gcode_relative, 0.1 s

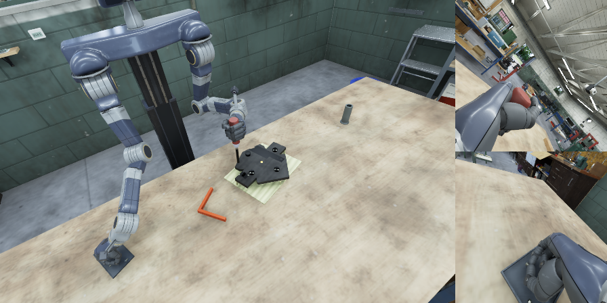R 461 -464 2, 22 -19 -96, -61 -79 2, 0, tips 18 38 105, 19 52 107, 6 44 65, -10 41 58, -21 41 52. L 445 90 351, 25 -96 9, -96 -26 -12, 0, tips 36 -64 103, 20 -35 73, 5 -34 73, -9 -30 69, -20 -28 67. Base. Camera 1006 -148 829, -67 30 -68, 50 86 -12

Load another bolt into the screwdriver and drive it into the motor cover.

T1 G91 G1 X-0.4 Y0.3 Z1.2
T1 M100 (ring) 0.0 0.6 -1.1
